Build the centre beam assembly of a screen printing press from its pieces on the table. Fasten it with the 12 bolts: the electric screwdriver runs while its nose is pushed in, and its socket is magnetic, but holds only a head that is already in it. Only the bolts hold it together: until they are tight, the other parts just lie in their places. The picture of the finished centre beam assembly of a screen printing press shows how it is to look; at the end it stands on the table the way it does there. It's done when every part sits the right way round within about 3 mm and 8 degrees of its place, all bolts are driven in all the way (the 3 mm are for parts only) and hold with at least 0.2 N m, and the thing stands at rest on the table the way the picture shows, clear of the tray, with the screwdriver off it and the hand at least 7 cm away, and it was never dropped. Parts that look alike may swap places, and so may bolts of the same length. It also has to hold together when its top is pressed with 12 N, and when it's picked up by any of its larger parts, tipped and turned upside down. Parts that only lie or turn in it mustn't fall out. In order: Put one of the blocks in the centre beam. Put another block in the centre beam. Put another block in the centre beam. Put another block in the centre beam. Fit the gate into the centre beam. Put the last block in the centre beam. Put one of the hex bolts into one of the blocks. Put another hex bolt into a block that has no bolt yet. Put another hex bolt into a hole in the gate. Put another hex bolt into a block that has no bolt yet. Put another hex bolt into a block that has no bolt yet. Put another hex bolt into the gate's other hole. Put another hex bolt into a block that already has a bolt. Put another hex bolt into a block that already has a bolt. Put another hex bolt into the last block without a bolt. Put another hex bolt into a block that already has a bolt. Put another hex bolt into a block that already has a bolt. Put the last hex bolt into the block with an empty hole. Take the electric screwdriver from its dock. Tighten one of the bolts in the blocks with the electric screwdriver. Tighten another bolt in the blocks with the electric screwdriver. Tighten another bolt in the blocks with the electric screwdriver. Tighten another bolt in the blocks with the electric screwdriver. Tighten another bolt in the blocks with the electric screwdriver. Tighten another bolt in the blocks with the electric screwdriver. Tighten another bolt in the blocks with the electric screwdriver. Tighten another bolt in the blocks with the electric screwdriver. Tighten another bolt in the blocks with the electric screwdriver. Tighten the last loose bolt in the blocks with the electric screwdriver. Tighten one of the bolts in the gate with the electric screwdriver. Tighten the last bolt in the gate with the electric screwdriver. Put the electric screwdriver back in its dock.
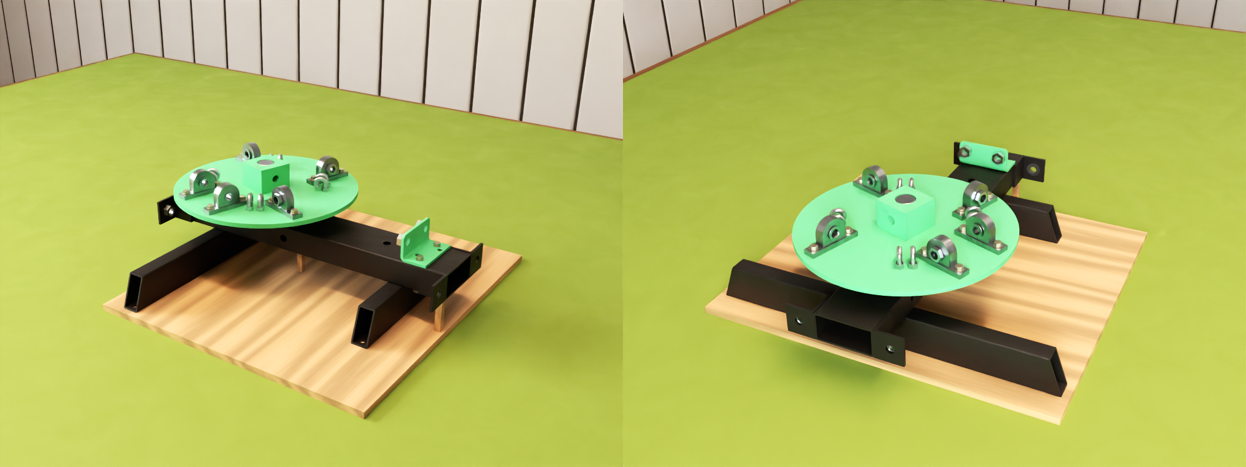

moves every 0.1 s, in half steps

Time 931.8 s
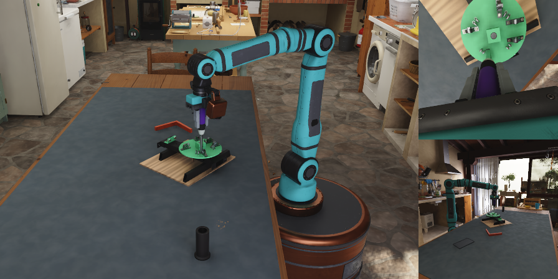C526 R495664621500600500580500561029

hold
hold
R502506501
hold
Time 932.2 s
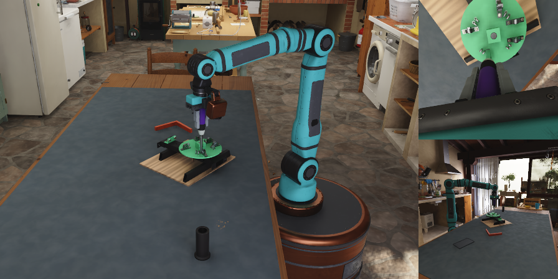C526 R495664621500600500580500561029

hold
R502506501
hold
hold
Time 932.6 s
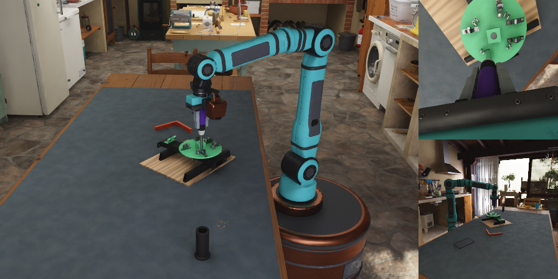C526 R495664621500600500580500561029

R502506501
hold
hold
R502506501
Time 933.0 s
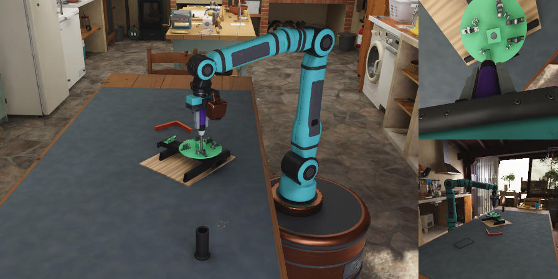C526 R495664621500600500580500561029

hold
hold
R502506501
hold
